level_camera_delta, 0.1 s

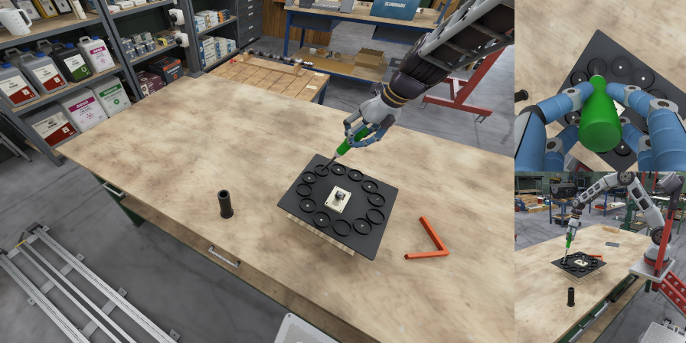R 287 417 503, -22 96 18, 97 22 4, 11, tips 21 -14 144, 18 13 145, -18 4 141, -18 -5 142. Base. Head 30 48. Camera 684, 0 74 67, 100 0 0

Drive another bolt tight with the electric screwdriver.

R502494499500500500489t497526485i500461474m500471478r500531477 B500500500
